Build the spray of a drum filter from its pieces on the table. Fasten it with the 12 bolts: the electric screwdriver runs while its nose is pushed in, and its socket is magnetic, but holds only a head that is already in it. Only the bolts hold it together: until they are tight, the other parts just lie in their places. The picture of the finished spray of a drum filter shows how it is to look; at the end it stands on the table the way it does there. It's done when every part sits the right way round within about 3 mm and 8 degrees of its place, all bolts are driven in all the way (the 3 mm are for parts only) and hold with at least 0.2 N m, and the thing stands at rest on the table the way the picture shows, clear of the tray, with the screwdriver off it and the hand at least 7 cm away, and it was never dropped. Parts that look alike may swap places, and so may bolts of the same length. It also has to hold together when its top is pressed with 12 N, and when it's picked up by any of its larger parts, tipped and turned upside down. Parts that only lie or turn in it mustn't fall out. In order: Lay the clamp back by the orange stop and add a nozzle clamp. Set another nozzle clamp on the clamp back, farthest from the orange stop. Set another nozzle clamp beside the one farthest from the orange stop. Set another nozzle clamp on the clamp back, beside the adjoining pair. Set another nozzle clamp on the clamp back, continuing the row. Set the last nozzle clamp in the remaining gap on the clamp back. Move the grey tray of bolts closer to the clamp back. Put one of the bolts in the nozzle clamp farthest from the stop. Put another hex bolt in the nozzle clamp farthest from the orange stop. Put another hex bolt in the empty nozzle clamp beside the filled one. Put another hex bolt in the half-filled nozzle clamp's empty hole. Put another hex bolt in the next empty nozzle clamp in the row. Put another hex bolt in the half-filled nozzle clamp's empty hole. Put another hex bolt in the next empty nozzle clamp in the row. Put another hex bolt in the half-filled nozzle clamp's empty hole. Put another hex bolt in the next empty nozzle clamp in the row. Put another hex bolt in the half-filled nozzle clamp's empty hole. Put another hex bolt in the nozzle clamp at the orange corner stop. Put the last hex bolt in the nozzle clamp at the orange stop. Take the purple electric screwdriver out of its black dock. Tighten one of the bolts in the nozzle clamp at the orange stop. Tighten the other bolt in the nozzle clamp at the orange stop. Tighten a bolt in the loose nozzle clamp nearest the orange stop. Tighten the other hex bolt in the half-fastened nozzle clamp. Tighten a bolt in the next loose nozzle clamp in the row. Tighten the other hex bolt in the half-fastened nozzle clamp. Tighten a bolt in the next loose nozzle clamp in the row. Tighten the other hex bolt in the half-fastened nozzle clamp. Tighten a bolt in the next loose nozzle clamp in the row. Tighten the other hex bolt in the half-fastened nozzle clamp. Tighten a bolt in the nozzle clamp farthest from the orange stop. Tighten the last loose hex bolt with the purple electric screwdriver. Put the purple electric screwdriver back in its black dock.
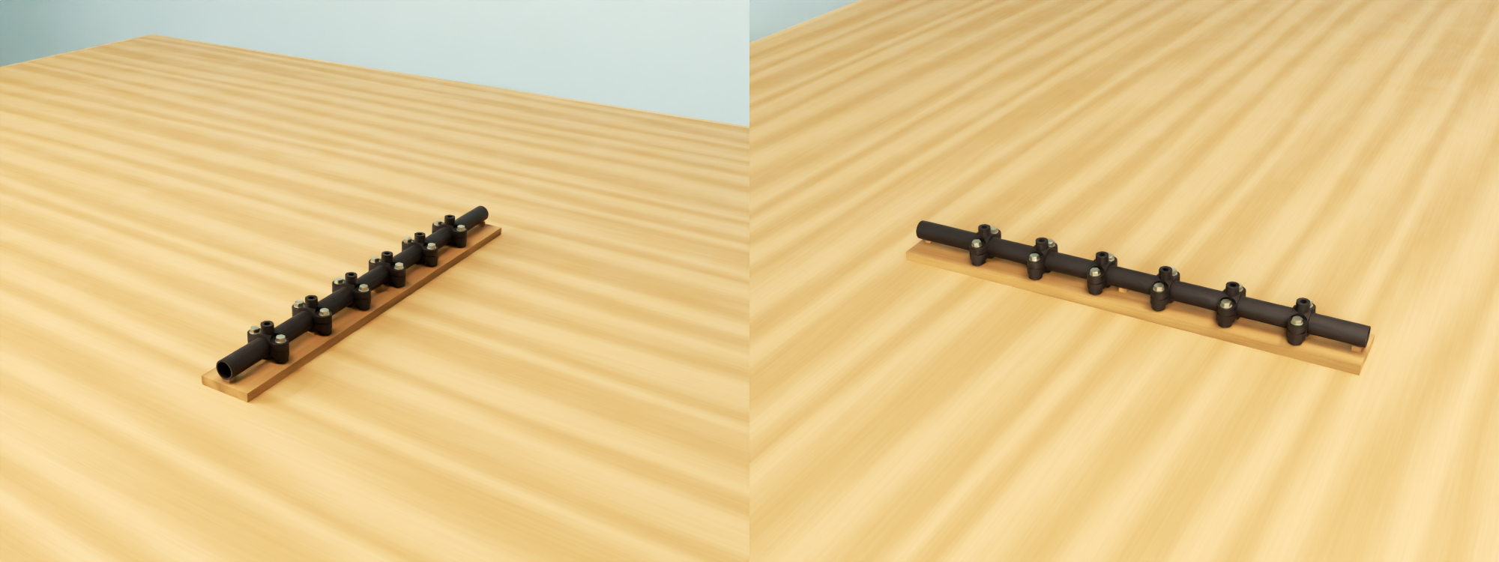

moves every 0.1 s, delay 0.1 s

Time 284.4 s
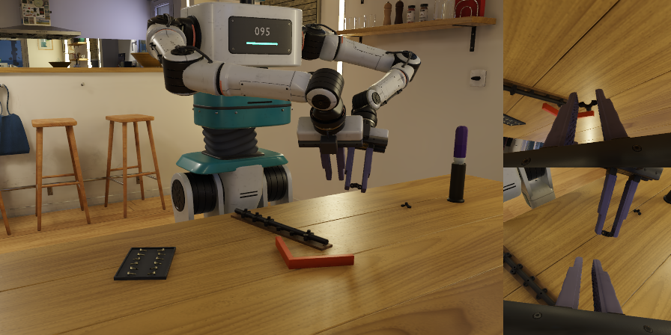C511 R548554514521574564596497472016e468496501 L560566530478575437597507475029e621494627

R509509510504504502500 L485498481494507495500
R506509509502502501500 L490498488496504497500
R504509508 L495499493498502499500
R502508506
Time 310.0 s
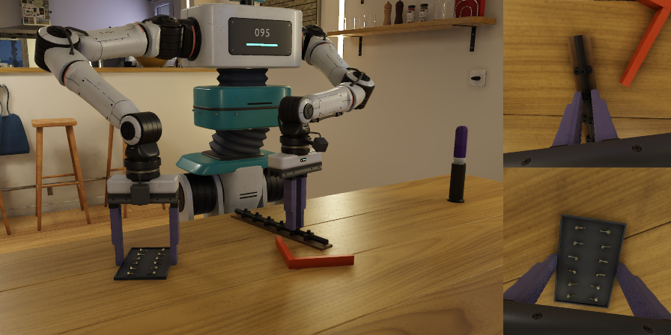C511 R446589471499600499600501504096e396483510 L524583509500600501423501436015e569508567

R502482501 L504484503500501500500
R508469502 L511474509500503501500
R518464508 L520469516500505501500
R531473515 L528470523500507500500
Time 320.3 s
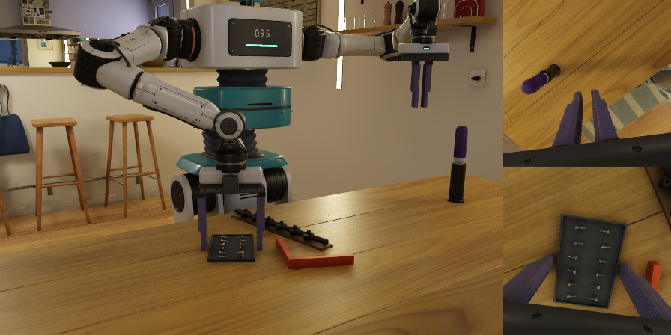C511 R488589491499600499600501503108e420491499 L621520588500600500400500500015e619475659

R500490499500503499500
R501488500500508497500e493492501
R501489500500513495500
R502491500500515494500
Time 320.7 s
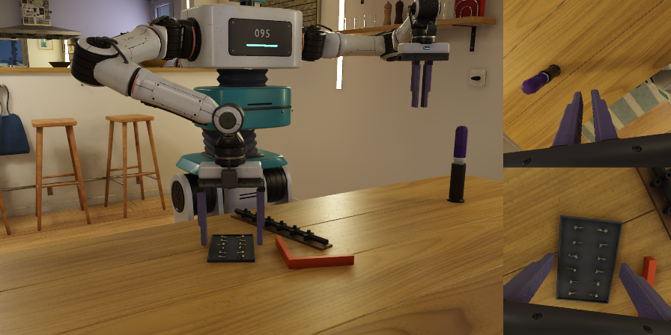C511 R488584491504600498599496491108e417488499 L621520588500600500400500500015e619474659

R502494501500516494500
R502494500501517494500
R502494501502518493500
R503494501502517493500
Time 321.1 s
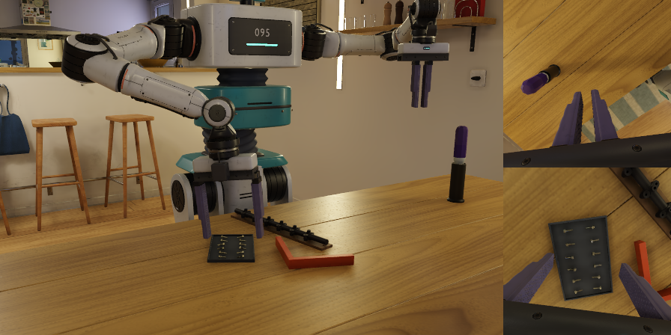C511 R489582492511599497594488468108e411488502 L621520588500600500400500500015e619474659

R503494501502517494460
R504494501502517493460
R503494502503517493460
R503495502504517493500
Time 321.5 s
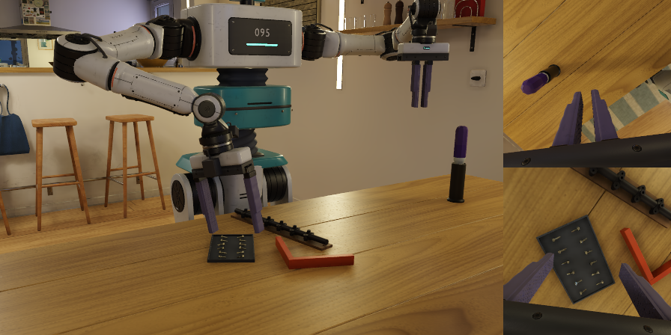C511 R491579492522597496578480441107e406488504 L621520588500600500400500500015e619474659

R504495503504516493500
R504496503504516493460
R504496503505516493460
R504497503505516493460
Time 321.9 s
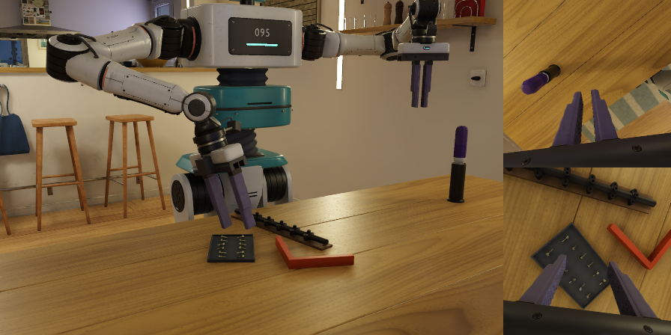C511 R493577494531595496561477424068e401488507 L621520588500600500400500500015e619474659

R504499503505516493460
R504500503506516493469
R503502503506516493500
R502504501506516492500
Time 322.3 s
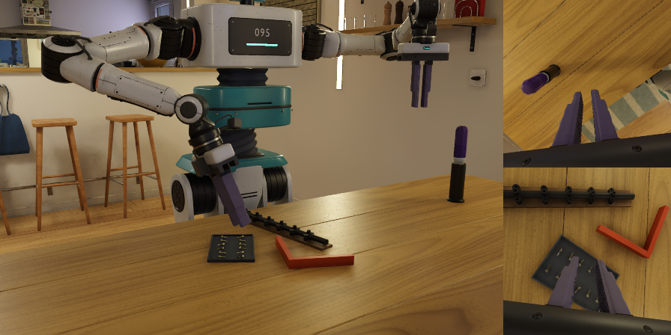C511 R495576495539592495538479410028e398489510 L621520588500600500400500500015e619474659

R501505500507515492500
R501505499508515493500
R501505499508515493500
R500505499508515492500
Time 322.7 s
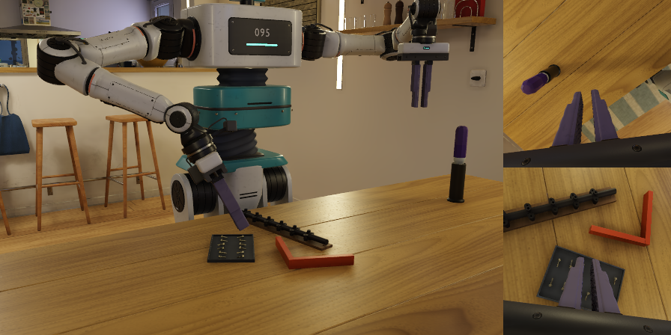C511 R496578495548587494513487402012e395490512 L621520588500600500400500500015e619474659

R499506499508514492500
R499507499507512494500e497499502
R500508499505510495500
R501508498503506497500
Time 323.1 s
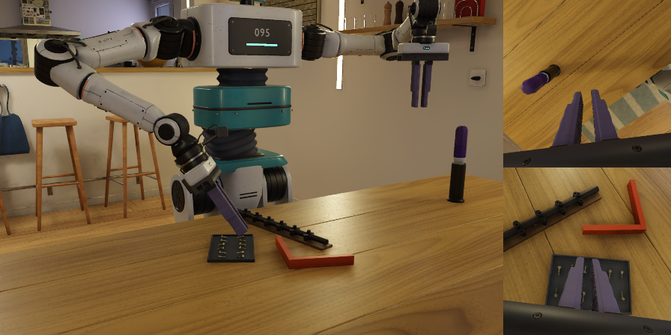C511 R496581494557582493490498400012e393490514 L621520588500600500400500500015e619475659

R500508500
hold
hold
hold
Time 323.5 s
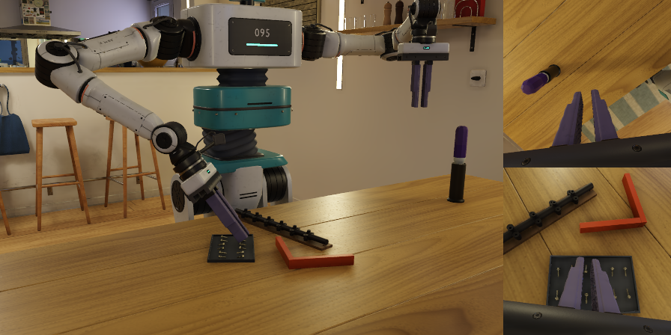C511 R496583494557582493489500401012e393491514 L621520588500600500400500500015e619475659

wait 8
R500501500
hold
R500500500
hold
hold
hold
hold
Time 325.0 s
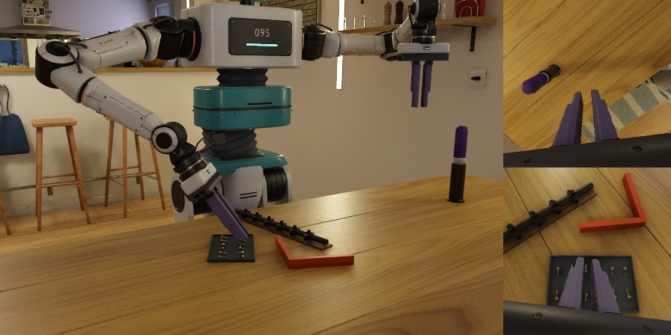C511 R496583494557582493489500401012e393491514 L621520588500600500400500500015e619475659

R500502500500499500500
R500504500
R500505500500498500500
R500506501
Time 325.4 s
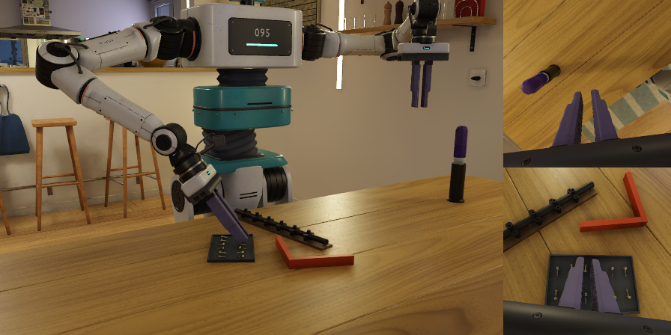C511 R496585494557582494491500400012e394491513 L621520588500600500400500500015e619475659

R500505500500499499500
R500504500
hold
hold
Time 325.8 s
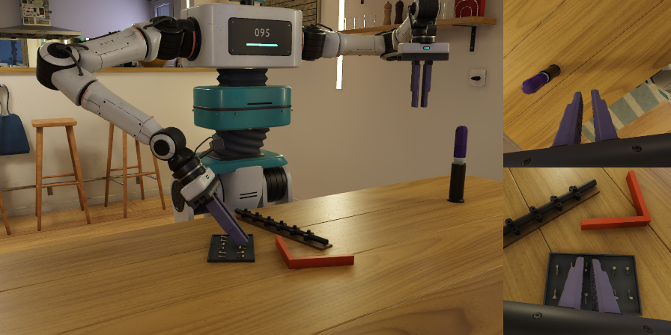C511 R496586494558581495492500400012e394492513 L621520588500600500400500500015e619474659

R500502500500500501488
hold
hold
hold
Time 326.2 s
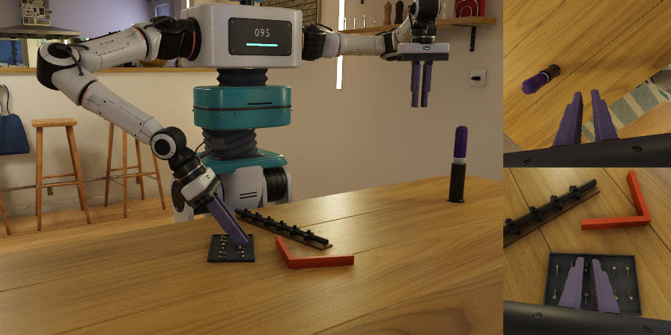C511 R496586494558581495492500400006e394492513 L621520588500600500400500500015e619475659

hold
hold
hold
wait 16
R500498500501500500500
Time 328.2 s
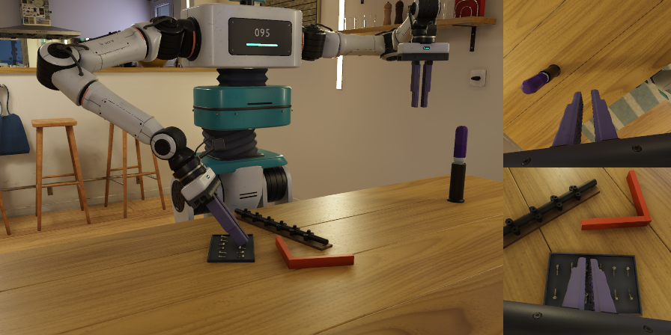C511 R496586494558581495492500400006e394492513 L621520588500600500400500500015e619475659

R500493500502501500500
R501487502505504501500
R500484504509507501500
R500486505512509502500
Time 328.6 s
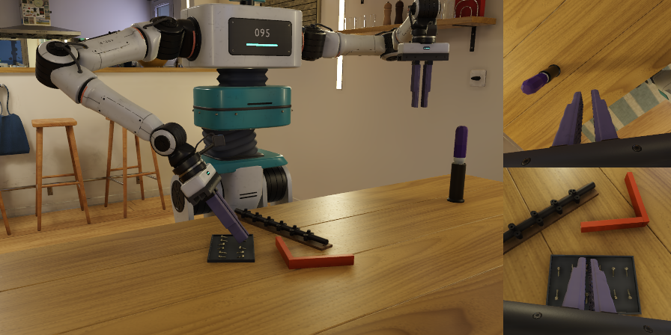C511 R496581495557582498486507401006e393490513 L621520588500600500400500500015e619475659

R500489507514510502500
R500492510515511502500
R500493512515511503500
R500494512514511503500
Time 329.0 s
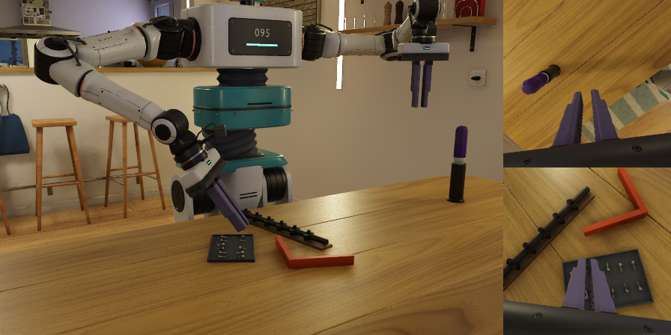C511 R496577498554584507469528409006e393489513 L621520588500600500400500500015e619475659

R501495513514511503500
R500496514514512504500
R500497514514511505500
R500497514514511505500
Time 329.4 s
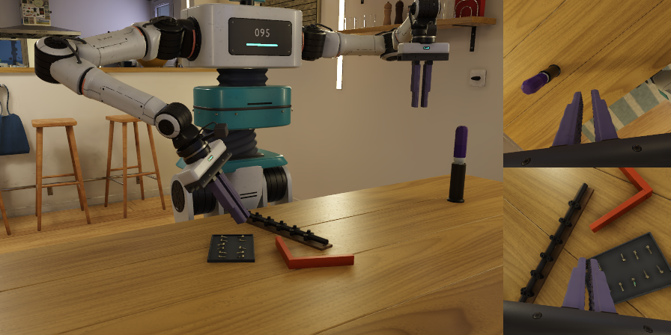C511 R497575503552584515454542422006e394489512 L621520588500600500400500500015e619475659

R499498513514511505500
R499498513513511505500
R500498513513512505500
R500498514513512506500
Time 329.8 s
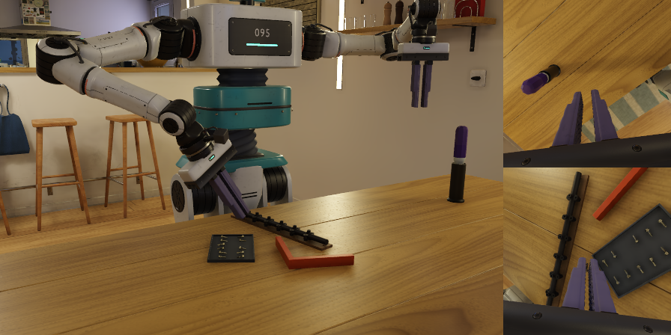C511 R496574509549584524438553442006e395489512 L621520588500600500400500500015e619475659

R499498515514511506500
R499498515513511506500
R499499514513511507500e505498496
R499499514513511508500
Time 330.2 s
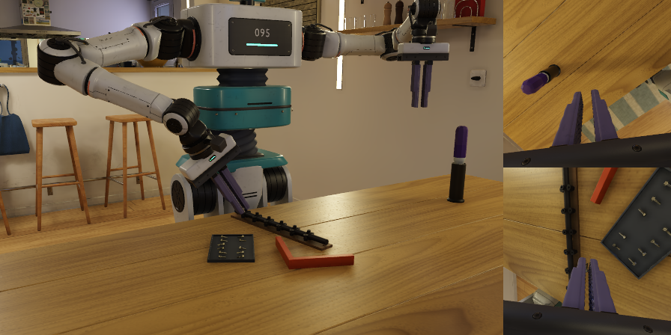C511 R496574515546583532425556465006e396489511 L621520588500600500400500500015e619474659

R499499515513511508500
R499499516512511508500
R499498515512511508500
R499498515513510508500
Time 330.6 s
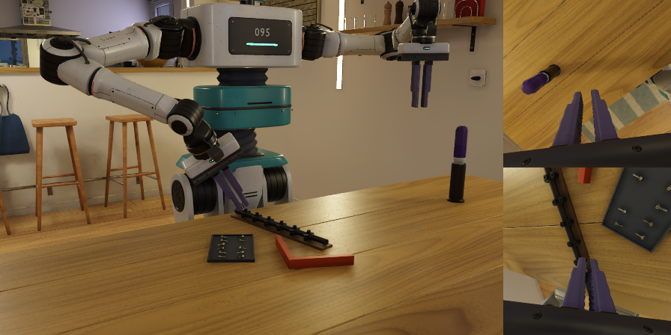C511 R496573521542581541414550490006e398490510 L621520588500600500400500500015e619474659

R499500515513510509500
R499501515512511509500
R500500515511511509500
R499501516511510510500
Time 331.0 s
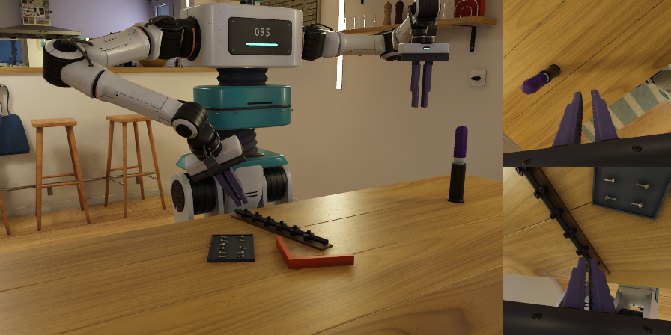C511 R495574527539578549408538514006e400491509 L621520588500600500400500500015e619474659

R499502515512510510500
R499504514512510510500
R499507514511510511500
R499510511510509511500
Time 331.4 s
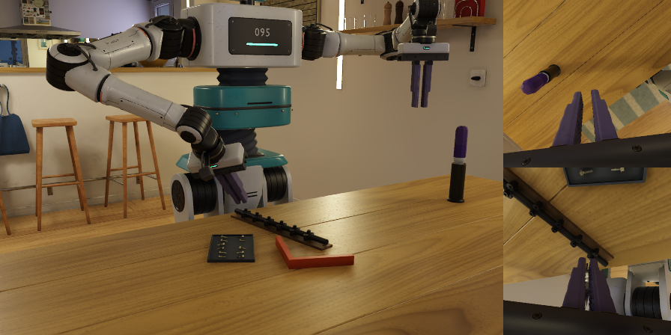C511 R495576535535574558408516536006e403493507 L621520588500600500400500500015e619474659

R498513508510508510500
R499513504507506507500
R500512501503504503500
R500509500
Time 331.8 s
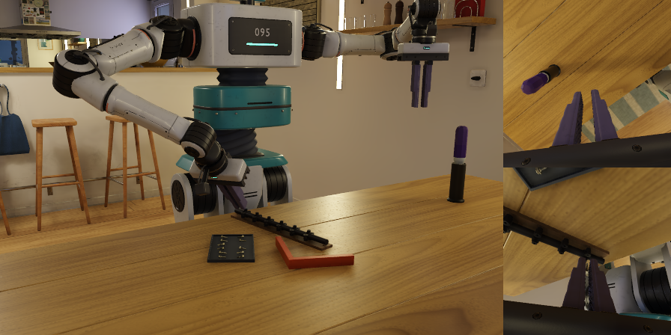C511 R494581537533571563411502545006e406497507 L621520588500600500400500500015e619474659

R500504500
hold
hold
hold
hold
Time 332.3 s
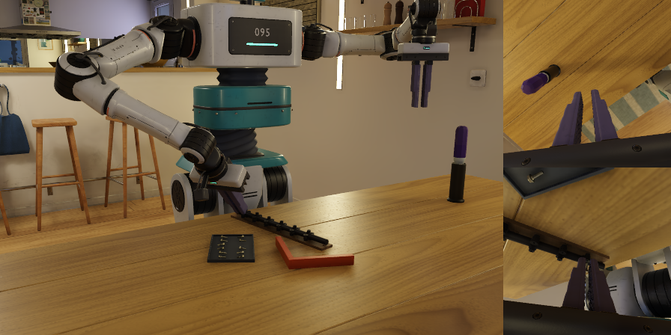C511 R494583537534571562411502546006e406497507 L621520588500600500400500500015e619474659

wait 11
R500501500
hold
R500501500
R500502500
R500503500
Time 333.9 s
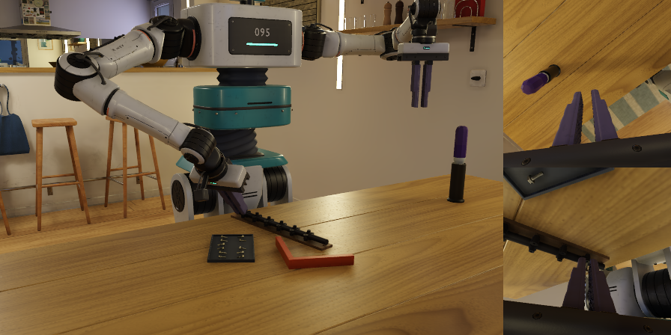C511 R494583537534571562411502545006e406498507 L621520588500600500400500500015e619474659

R500503500
R500502501
R500502501
R500502500
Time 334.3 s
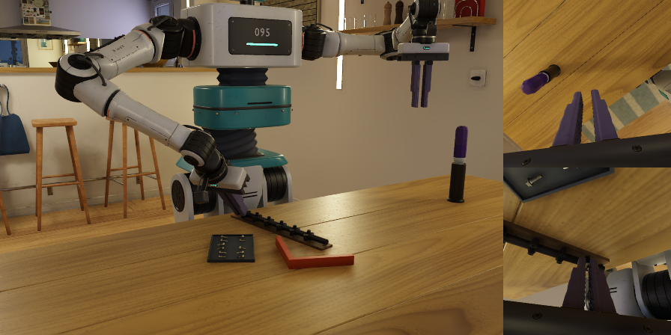C511 R494584537534571562411502545006e407498507 L621520588500600500400500500015e619474659

hold
R500501500
hold
hold
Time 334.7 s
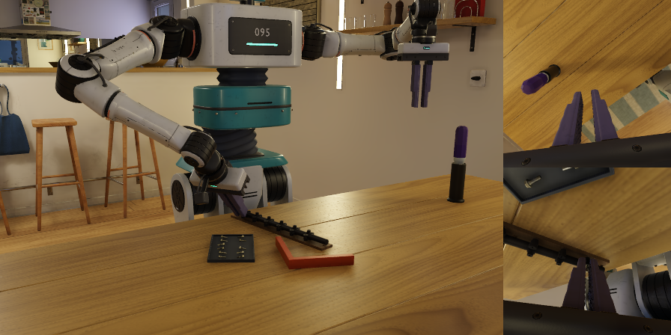C511 R494585537534571562411502545006e407498507 L621520588500600500400500500015e619474659

hold
hold
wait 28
R501501500500500501514
R501501500500500501504
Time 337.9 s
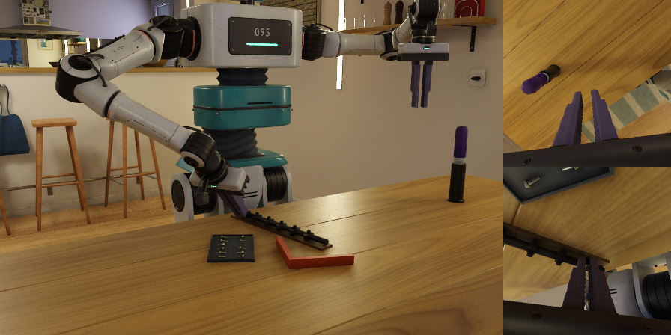C511 R494585537533571562411502546006e407499507 L621520588500600500400500500015e619474659

hold
hold
hold
hold
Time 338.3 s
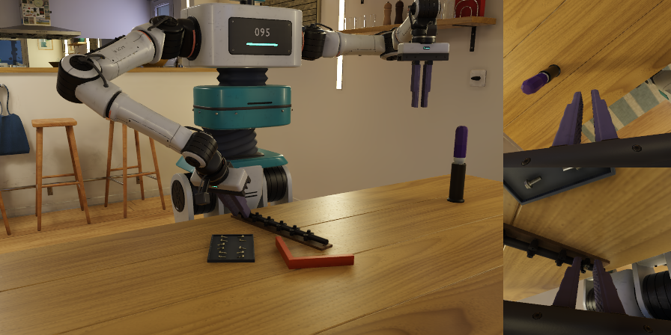C511 R494585537533571562411501546010e407499507 L621520588500600500400500500015e619474659

hold
R499496498500500499500
R498491496499499498500
R498486493497496495500
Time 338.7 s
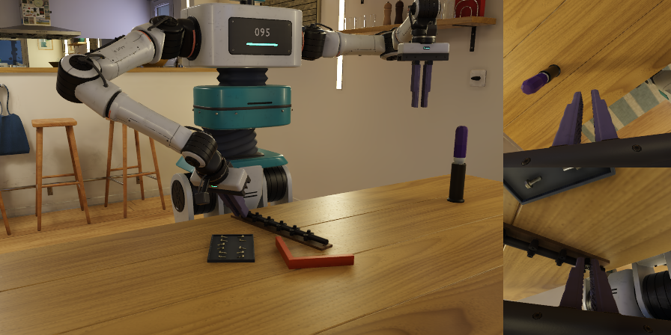C511 R494584536534571562411502545010e406497507 L621520588500600500400500500015e619474659

R498485490494494492500
R498487487492492490500
R498490486491490488505
R498493485490490488500
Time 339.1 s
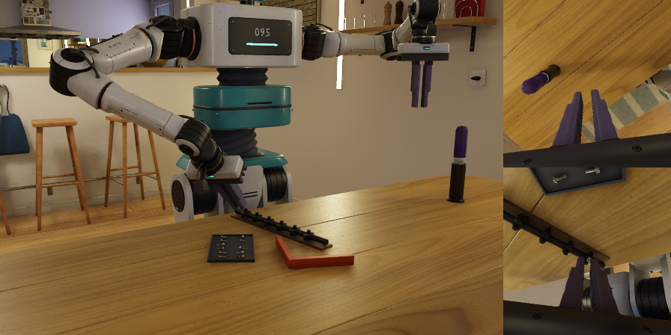C511 R493578532536572559408518535010e402494508 L621520588500600500400500500015e619474659

R498494485490490488500
R499496484490490488497
R499497483490490488500
R498498483490490489500
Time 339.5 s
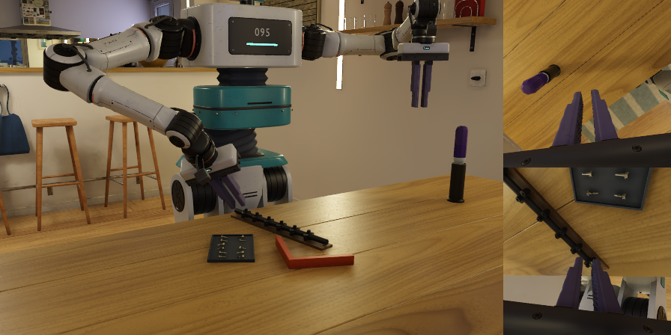C511 R493575525541574553409539516015e398492510 L621520588500600500400500500015e619474659

R499498483489490489500
R499498484489490489500
R498499484489490489500
R498500484489491490500
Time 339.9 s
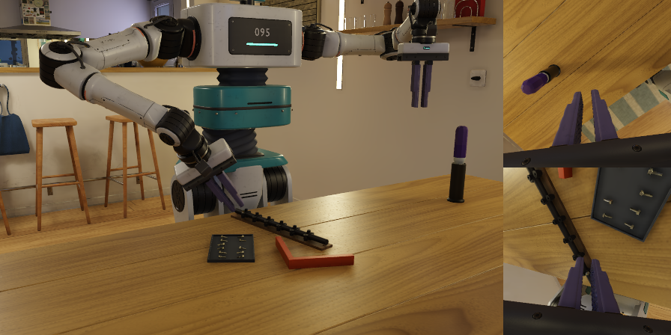C511 R492573518546575547417555494012e396491512 L621520588500600500400500500015e619474659

R499500484488491490500
R499499484488490490500
R498500484488490490500
R498500484488490490500
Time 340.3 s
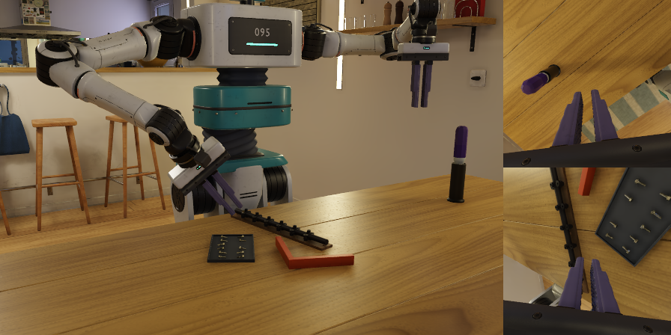C511 R491573510552575540431565468012e393490513 L621520588500600500400500500015e619474659

R498499484488490491500
R499499484487490491500
R499499484487490491500
R497500485487490492500
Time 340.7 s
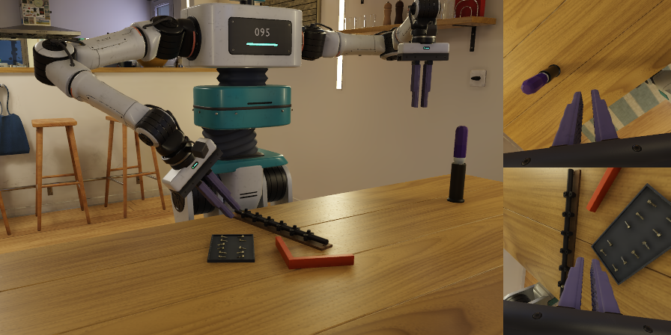C511 R491572504556575535445565448012e392490515 L621520588500600500400500500015e619474659

R497500485487490492500
R498500485486490492500
R498500485486490492500
R498500484486490492500
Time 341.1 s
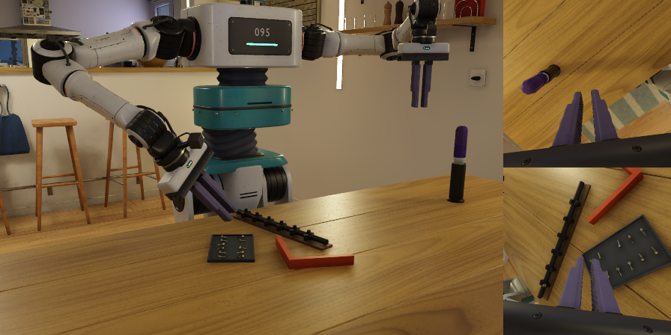C511 R489572498560575528462558428012e390490516 L621520588500600500400500500015e619474659

R497500485486490493500
R497501485486491493500e498497501
R498501485486491493500
R498502486486490493500
